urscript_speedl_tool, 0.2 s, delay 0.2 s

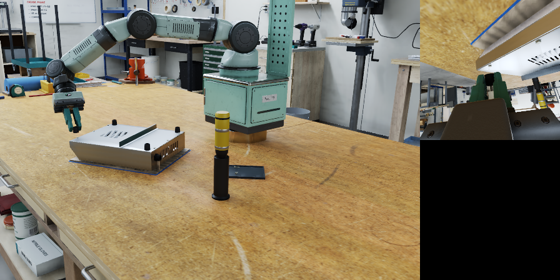R -436 351 1306, 36 69 -63, 87 0 50, 16. Camera 1217, 0 29 96, 100 -1 0

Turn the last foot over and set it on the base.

speedl(in_tool([0.000, 0.000, 0.000, 0.00, 0.00, 0.00]), a=5)
rq_move(254)
